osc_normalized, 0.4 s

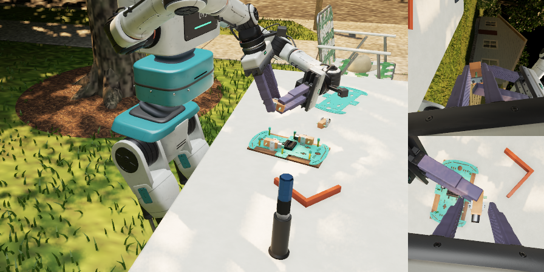R 401 -34 208, 33 14 -93, 8 -99 -12, 51. L 425 -23 200, -31 -95 -8, 19 -14 97, 21. Base. Camera 742 -1046 658, -44 77 -47, 87 49 -1

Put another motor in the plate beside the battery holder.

[0.008, 0.006, -0.029, 0.000, 0.000, 0.000, 0.21, 0.000, 0.000, 0.000, 0.000, 0.000, 0.000, 1.00, 0.000, 0.000, 0.000]
